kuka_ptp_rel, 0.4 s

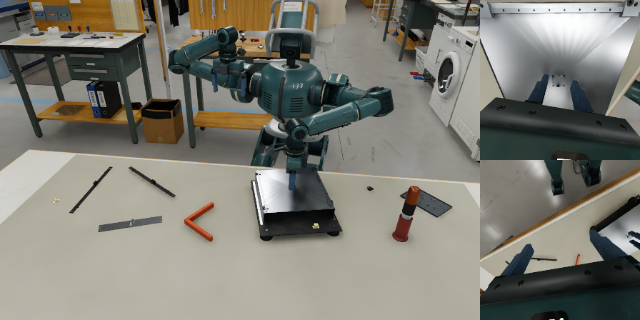R joints 121 42 -72 110 -51 115 -99, 313 -161 334, 0 0 -100, 0 100 0, 110. L joints 113 34 -115 93 -71 78 -22, 491 163 101, 0 -1 -100, -97 -26 0, 44. Torso joints 256. Base. Camera 1473 412 822, -77 -35 -53, -41 91 -2

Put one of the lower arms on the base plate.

R: PTP_REL {A1 0.07, A2 -0.05, A3 0.02, A4 -0.13, A5 0.05, A6 0.08, A7 -0.02}
L: PTP_REL {A1 3.01, A2 -0.56, A3 0.02, A4 -1.16, A5 2.78, A6 2.07, A7 -1.05}
